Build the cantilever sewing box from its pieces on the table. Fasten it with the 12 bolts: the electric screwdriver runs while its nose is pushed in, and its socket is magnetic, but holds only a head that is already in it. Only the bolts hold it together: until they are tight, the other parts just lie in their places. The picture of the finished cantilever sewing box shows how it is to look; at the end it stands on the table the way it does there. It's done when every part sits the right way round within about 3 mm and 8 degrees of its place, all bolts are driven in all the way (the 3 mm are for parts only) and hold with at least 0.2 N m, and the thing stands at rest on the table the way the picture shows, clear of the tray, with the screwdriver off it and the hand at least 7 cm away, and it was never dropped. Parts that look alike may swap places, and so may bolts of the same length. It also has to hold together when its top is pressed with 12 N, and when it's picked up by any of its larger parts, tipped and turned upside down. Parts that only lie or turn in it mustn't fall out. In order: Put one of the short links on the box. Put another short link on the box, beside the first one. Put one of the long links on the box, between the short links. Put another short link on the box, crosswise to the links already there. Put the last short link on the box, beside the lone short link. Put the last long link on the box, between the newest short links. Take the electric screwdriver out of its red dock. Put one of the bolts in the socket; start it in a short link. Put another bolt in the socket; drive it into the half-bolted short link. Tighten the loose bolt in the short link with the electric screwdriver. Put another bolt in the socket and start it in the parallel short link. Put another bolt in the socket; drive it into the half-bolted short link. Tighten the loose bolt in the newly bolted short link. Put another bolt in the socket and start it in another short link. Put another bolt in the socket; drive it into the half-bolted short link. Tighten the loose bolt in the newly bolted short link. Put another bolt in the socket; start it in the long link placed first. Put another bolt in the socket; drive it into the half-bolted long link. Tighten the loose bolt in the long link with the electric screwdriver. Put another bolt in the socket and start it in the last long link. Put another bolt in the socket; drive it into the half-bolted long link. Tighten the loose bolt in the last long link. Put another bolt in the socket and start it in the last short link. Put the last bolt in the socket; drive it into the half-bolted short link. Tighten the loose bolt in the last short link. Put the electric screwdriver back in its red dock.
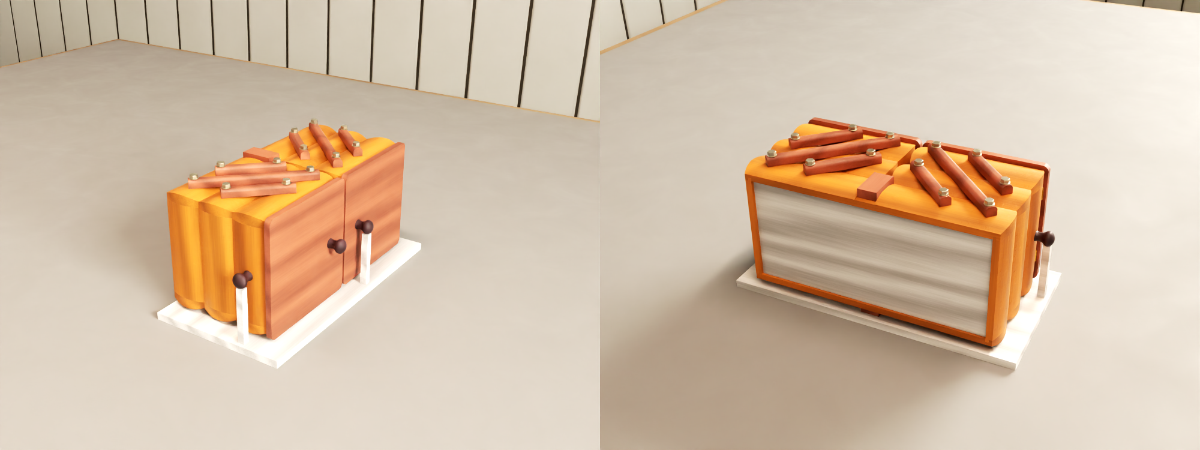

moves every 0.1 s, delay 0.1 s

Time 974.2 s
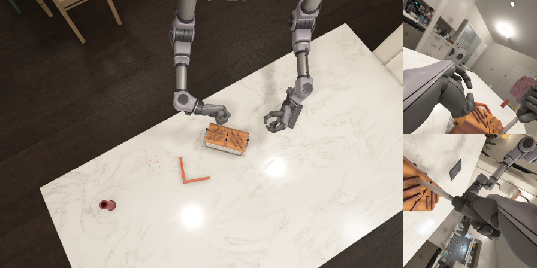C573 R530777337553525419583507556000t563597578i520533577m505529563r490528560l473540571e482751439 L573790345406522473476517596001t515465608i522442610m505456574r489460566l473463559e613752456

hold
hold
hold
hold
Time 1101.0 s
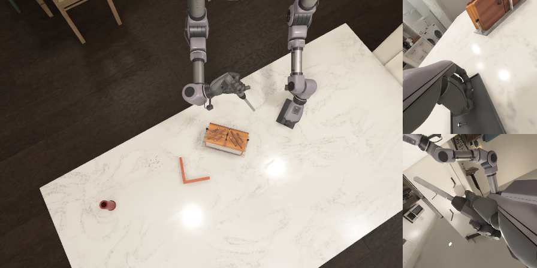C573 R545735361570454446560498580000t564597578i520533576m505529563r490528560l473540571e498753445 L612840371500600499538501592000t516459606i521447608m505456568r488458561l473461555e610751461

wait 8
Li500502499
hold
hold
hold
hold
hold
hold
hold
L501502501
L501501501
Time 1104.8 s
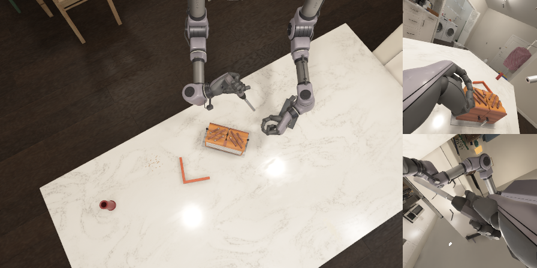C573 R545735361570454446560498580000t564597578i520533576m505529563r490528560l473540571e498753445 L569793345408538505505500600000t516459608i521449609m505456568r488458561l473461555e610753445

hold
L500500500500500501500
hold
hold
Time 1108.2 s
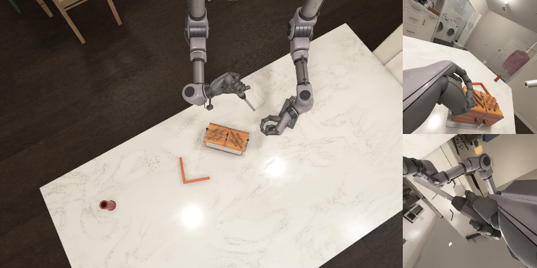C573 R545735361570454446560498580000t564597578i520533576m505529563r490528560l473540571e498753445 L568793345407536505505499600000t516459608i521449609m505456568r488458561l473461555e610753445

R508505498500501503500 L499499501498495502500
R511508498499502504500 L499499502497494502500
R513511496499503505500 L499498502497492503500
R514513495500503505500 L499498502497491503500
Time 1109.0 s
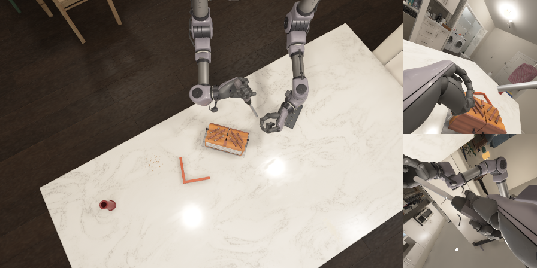C573 R555744358572461442565507576000t564597578i520533576m505529563r490528560l473540571e504753444 L567791345406529483484507599000t516459608i521448609m505456568r488458561l473461555e606752454

R513513495500503506500 L500499500498495502500
R511510495500502505500 L500499500499497501500t501498499
R508507496500501503500
R505504497500501502500
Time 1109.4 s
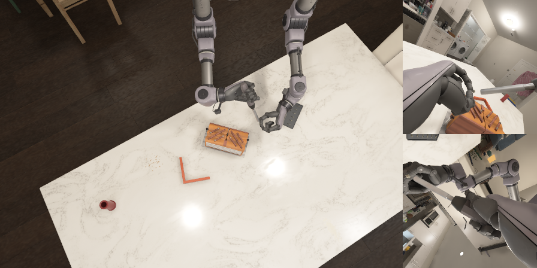C573 R560749355572465440567512573000t564597578i520533576m505529563r490528560l473540571e507752444 L567790345406526476478509597000t516459608i521449609m505456568r488458561l473461555e605752456

L500499500
hold
hold
hold
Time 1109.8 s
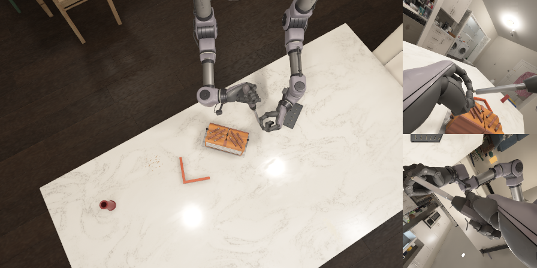C573 R561750355572466440567513573000t564597578i520533576m505529563r490528560l473540571e508752444 L567790345406526476478509597000t516459608i521449609m505456568r488458561l473461555e605752456

R500499500
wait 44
L500500500501500500500
L500500501503500500500
L499500502504500499500
L499500502504501499500
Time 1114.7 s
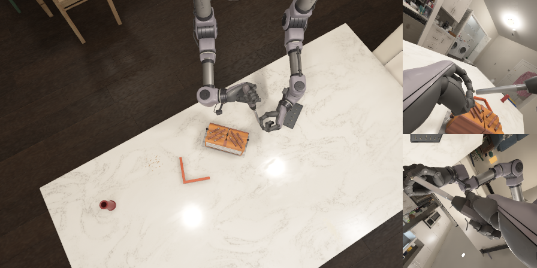C573 R561750355572466440567513573000t564597578i520533576m505529563r490528560l473540571e508752444 L567790346406527477478507597000t516459608i521449609m505456568r488458561l473461555e604752457

L499499501
L499498501
L499498501
hold
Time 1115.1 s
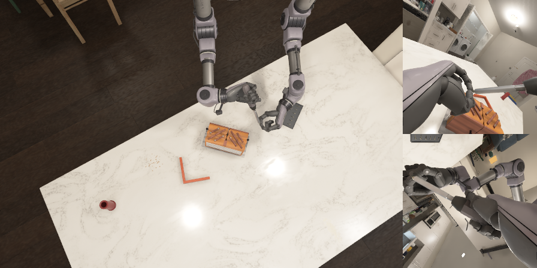C573 R561750355572466440567513573000t564597578i520533576m505529563r490528560l473540571e508752444 L566790346406528479479504598000t516459608i521449609m505456568r488458561l473461555e603752457

L499499500500499501500
L499499500499497501500
L499499500500500500500
L499499500502505498500
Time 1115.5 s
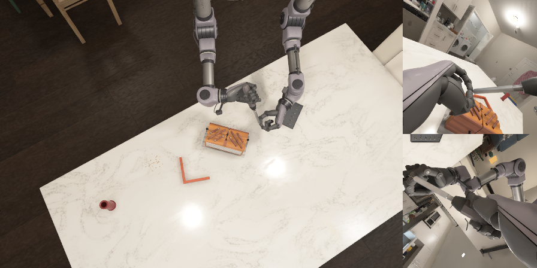C573 R561750355572466440567513573000t564597578i520533576m505529563r490528560l473540571e508752444 L566789346407527476477505597000t516459608i521449609m505456568r488458561l473461555e602752458

L500499499502503498500t500499500
L500499499500499500500
hold
L500499501
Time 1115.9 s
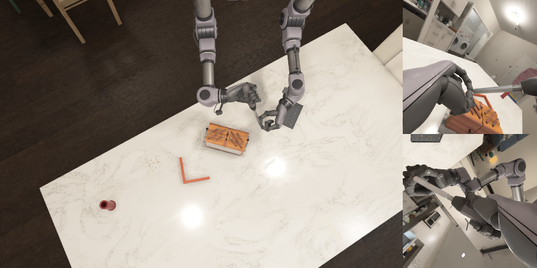C573 R561750355572466440567513573000t564597578i520533576m505529563r490528560l473540571e508752444 L566789346406529479480503598000t516459608i521449609m505456568r488458561l473461555e602752457

hold
hold
hold
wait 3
L500500499
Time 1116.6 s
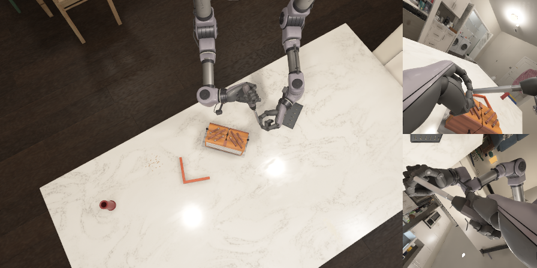C573 R561750355572466440567513573000t564597578i520533576m505529563r490528559l473540571e508752444 L566789347406528479479504598000t515459608i521449609m505456568r488458561l473461555e602752458

Lr500500499l500500499
Lm500500499
L500501500m500500498r500500498l500499498
Li500503498
Li500502498
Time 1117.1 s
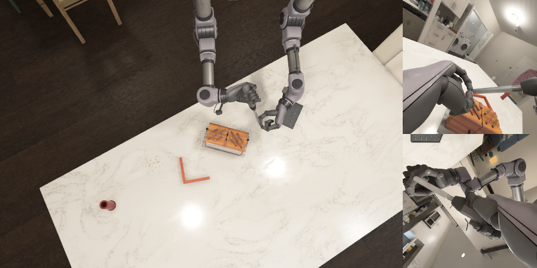C573 R561750355572466440567513573000t564597578i520533576m505529563r490528560l473540571e508752444 L566789347406528479479504598000t515459608i521449609m505456566r488458559l472461553e602752458

L501501499m500500501l500501500
L502502499i500502499r500500501l500501501
L502503498t501500500i500502499
L501503498m500500501r500500502l500500501
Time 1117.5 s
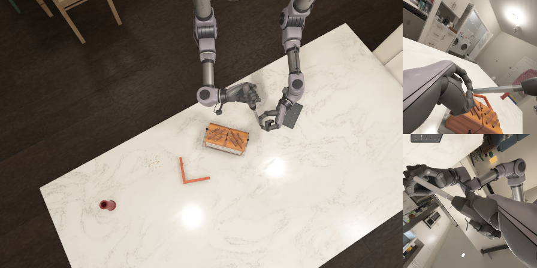C573 R561750355572466440567513573000t564597578i520533576m505529563r490528560l473540571e508752444 L566790346406528479479504598000t516459608i521448609m505456567r488458559l473461554e603752457

L501503499m500500501l500500501
L501503499
L501503499m500500501
L500501499i500501499
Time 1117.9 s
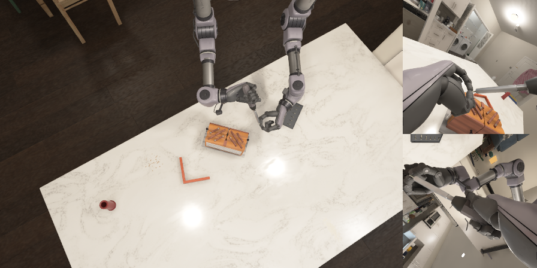C573 R561750355572466440567513573000t564597578i520533576m505529563r490528560l473540571e508752444 L567791346406528479479503598000t516460608i521448609m505456568r488458561l473461555e604752456

Lt500498500i500501499l500500501
Lr500501501
Li500501500
Lt500499499
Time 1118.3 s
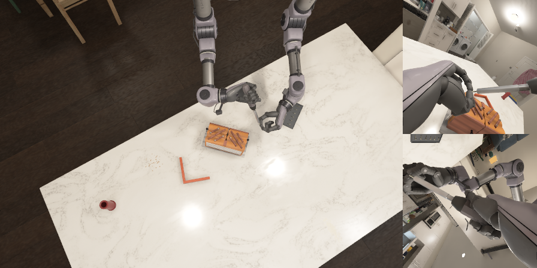C573 R561750355572466439567513573000t564597578i520533576m505529563r490528559l473540571e508752444 L567791346406528479479504598000t516459608i521449609m505456568r489459561l473461555e604752456

Lm500500501
Lt500499499
hold
hold
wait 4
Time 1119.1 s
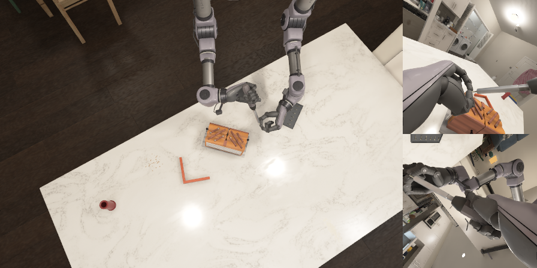C573 R561750355572466439567513573000t564597578i520533576m505529563r490528559l473540571e508752444 L567791346406528479479504598000t515459608i521449609m505456569r489459561l473461556e604752456

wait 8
L500501500m500500501r500500501
L502501500t500501500i500499500m500501503r500500503l500501502
L505501500t500505501i501495501m500501505r500501504l500501504
L509500500m500500504
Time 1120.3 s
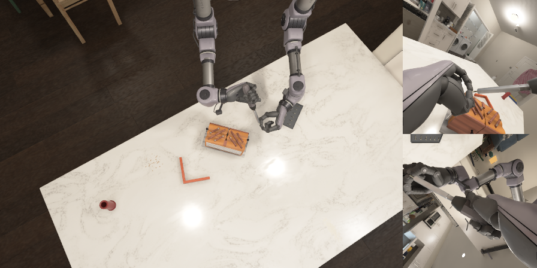C573 R561750355572466439567513573000t564597578i520533576m505529563r490528559l473540571e508752444 L568791346406528479479504598000t516460608i521447609m505457572r489460564l473462558e605752456

L513499500r500500502
L516497501499499500500i500498500
R500501497501500501500 L518496501498497501500
R499503492503501502500 L519496502498495502500
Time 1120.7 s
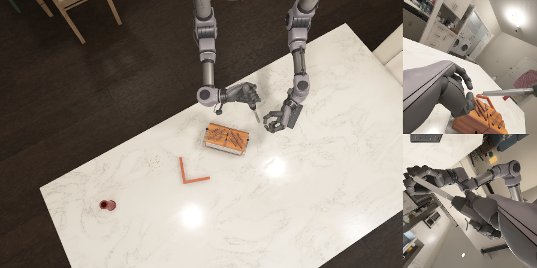C573 R561750355572466440567513573000t564597578i520533576m505529563r490528559l473540571e508752444 L573791346407528478478504597000t515463608i522443610m505456574r489460566l473462559e609752457

R496506483506502505500 L518497501498495502500t500502500i500499500
R494508474510503508500 L515498500499496501500i500499500
R492512465513504511500 L510500500
R492516459515505513500 L505500499
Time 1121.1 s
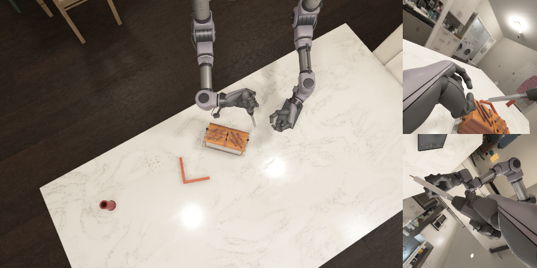C573 R559753347572478435568511572000t564597578i520533576m505529563r490528560l473540571e505753439 L580789346408526471472506596001t515465608i522442610m505456574r489460566l473462559e615752459

R490519457515506514500
R489519457515506514500
R489519460515505513500 L500500500
R490518461515505513500
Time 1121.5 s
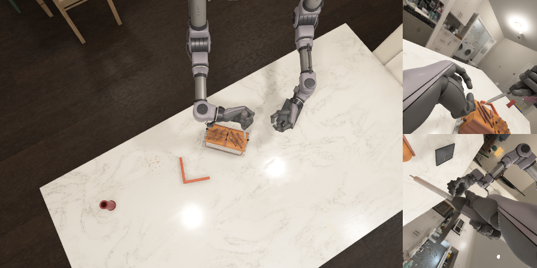C573 R555762329569506428572509569000t564597578i520533576m505529563r490528560l473540571e500751426 L581790346408526471472506596001t515465608i522442610m505456574r489460566l473462559e616751459

R493516469512504510500
R496514479508503507500
R498512490504502505500
R499507498502501502500
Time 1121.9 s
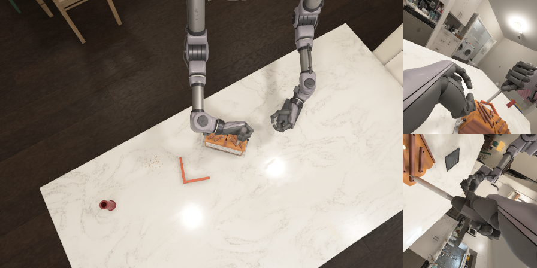C573 R552771317563525427574509567000t564597578i520533576m505529563r490528560l473540571e498747412 L581790346408526471472506596001t515465608i522442610m505456574r489460566l473462559e616751459

R500503500
hold
hold
hold
hold
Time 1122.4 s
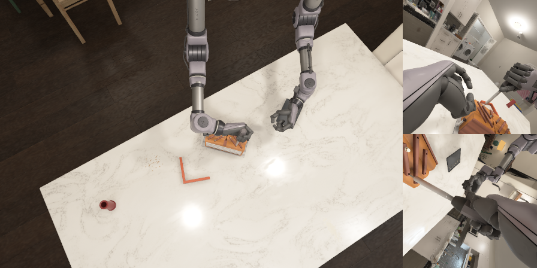C573 R552772317563526427574508566000t564597578i520533576m505529563r490528560l473540571e498747412 L581790346408526471472506596001t515465608i522442610m505456574r489460566l473462559e616751459

hold
R500500500
hold
hold
hold
L500500500
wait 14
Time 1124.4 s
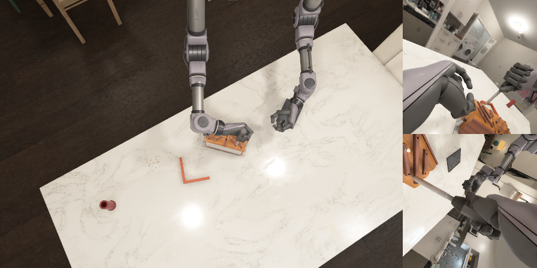C573 R552772317563526427574508566000t564597578i520533576m505529563r490528560l473540571e498747412 L581790346408526471472506596001t515465608i522442610m505456574r489460566l473462559e616751459

hold
hold
hold
hold
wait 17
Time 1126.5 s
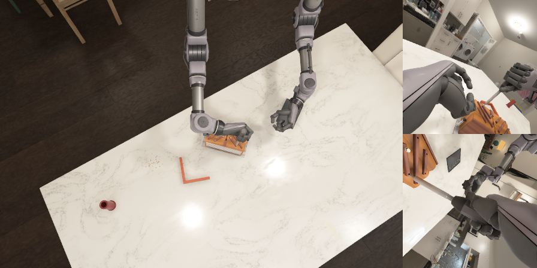C573 R552772317563526427574508566000t564597578i520533576m505529563r490528560l473540571e498747412 L581790346408526471472506596001t515465608i522442610m505456574r489460566l473462559e616751459

hold
hold
hold
hold
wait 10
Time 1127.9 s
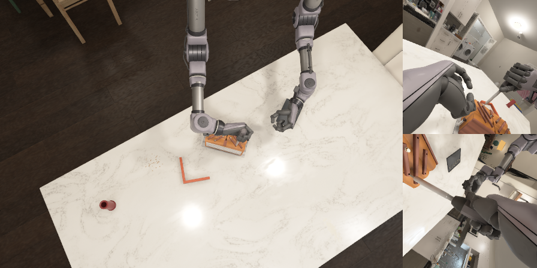C573 R552772317563526427574508566000t564597578i520533576m505529563r490528560l473540571e498747412 L581790346408526471472506596001t515465608i522442610m505456574r489460566l473462559e616751459

hold
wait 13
R500501500
R500504501
R500505501
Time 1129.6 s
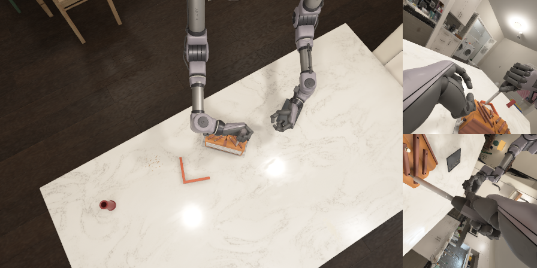C573 R552772317563526427574508566000t564597578i520533576m505529563r490528560l473540571e498747412 L581790346408526471472506596001t515465608i522442610m505456574r489460566l473462559e616751459

R499503500
hold
hold
R500499499
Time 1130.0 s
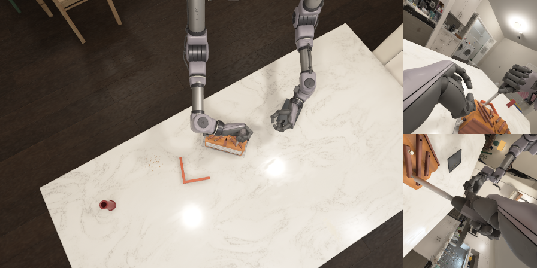C573 R552773317563526427574508566000t564597578i520533576m505529563r490528560l473540571e498747412 L581790346408526471472506596001t515465608i522442610m505456574r489460566l473462559e616751459

hold
hold
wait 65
R499499500
hold
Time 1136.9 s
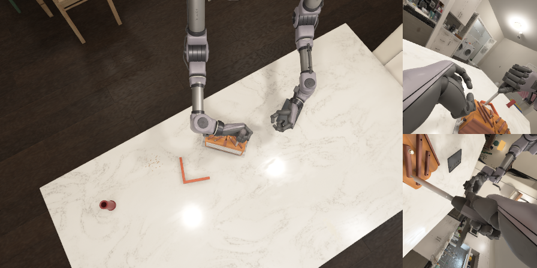C573 R552773317563526427574508566000t564597578i520533576m505529563r490528560l473540571e498747412 L581790346408526471472506596001t515465608i522442610m505456574r489460566l473462559e616751459

R498499499
hold
hold
hold
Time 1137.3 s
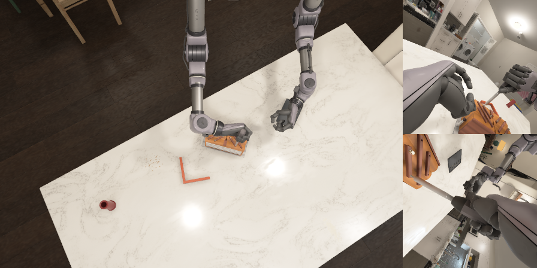C573 R551773317563526427574508566000t564597578i520533576m505529563r490528560l473540571e498747412 L581790346408526471472506596001t515465608i522442610m505456574r489460566l473462559e616751459

hold
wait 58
R500500500
R500503500
R501507500
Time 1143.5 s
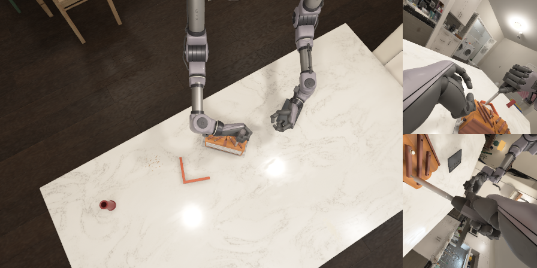C573 R551773317563526427574508566000t564597578i520533576m505529563r490528560l473540571e498747412 L581790346408526471472506596001t515465608i522442610m505456574r489460566l473462559e616751459

R501506500
hold
R500501500i500500495
R500500500
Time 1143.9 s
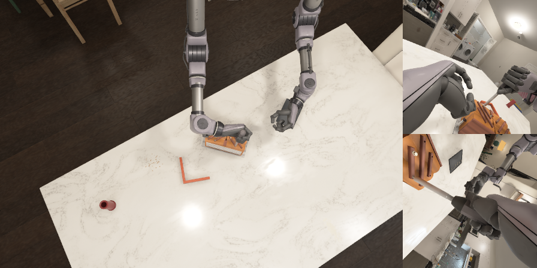C573 R552775317563526427574508566000t564597578i520533576m505529563r490528559l473540571e498747412 L581790346408526471472506596001t515465608i522442610m505456574r489460566l473462559e616751459

hold
hold
hold
hold
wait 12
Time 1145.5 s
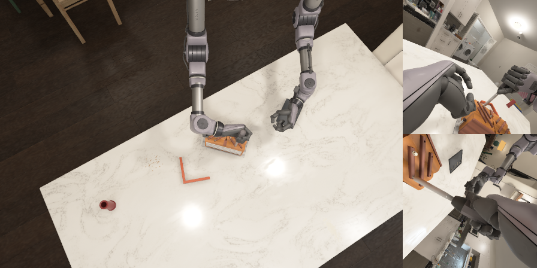C573 R552775317563526427574508566000t564597578i520533576m505529563r490528559l473540571e498747412 L581790346408526471472506596001t515465608i522442610m505456574r489460566l473462559e616751459

hold
hold
hold
hold
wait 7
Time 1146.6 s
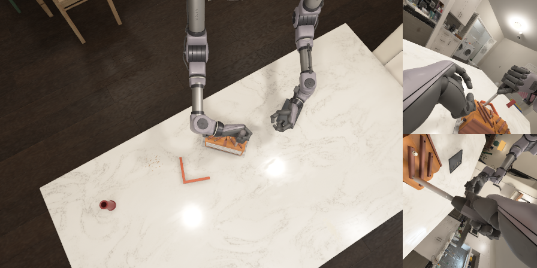C573 R552775317563526427574508566000t564597578i520533576m505529563r490528559l473540571e498747412 L581790346408526471472506596001t515465608i522442610m505456574r489460566l473462559e616751459

hold
hold
hold
hold
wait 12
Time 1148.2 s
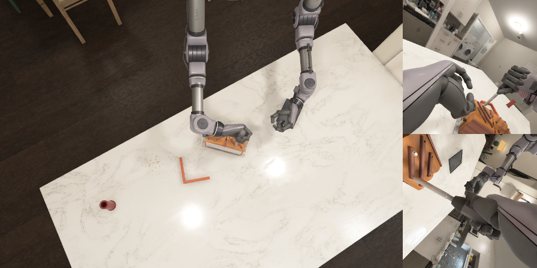C573 R552775317563526427574508566000t564597578i520533576m505529563r490528559l473540571e498747412 L581790346408526471472506596001t515465608i522442610m505456574r489460566l473462559e616751459

hold
hold
hold
hold
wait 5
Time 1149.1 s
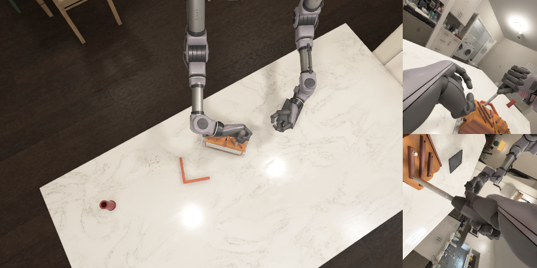C573 R552775317563526427574508566000t564597578i520533576m505529563r490528559l473540571e498747412 L581790346408526471472506596001t515465608i522442610m505456574r489460566l473462559e616751459

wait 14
R500501500
hold
R500502500
R500503500
R500503501
R499503501
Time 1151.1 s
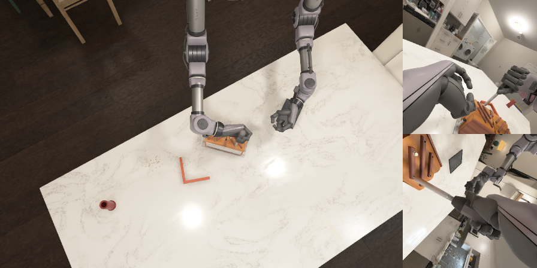C573 R552775316563526427574508566000t564597578i520533576m505529563r490528559l473540571e498747411 L581790346408526471472506596001t515465608i522442610m505456574r489460566l473462559e616751459

hold
R499503501
hold
hold
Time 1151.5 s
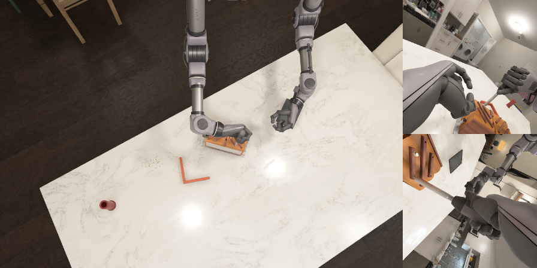C573 R551775316563526427574508566000t564597578i520533576m505529563r490528559l473540571e498747412 L581790346408526471472506596001t515465608i522442610m505456574r489460566l473462559e616751459

R499503501
R500504501
hold
hold
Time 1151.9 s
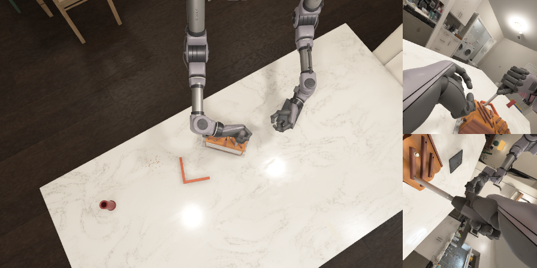C573 R551776316563527427574508566000t564597578i520533576m505529563r490528559l473540571e498747411 L581790346408526471472506596001t515465608i522442610m505456574r489460566l473462559e616751459

hold
hold
hold
hold
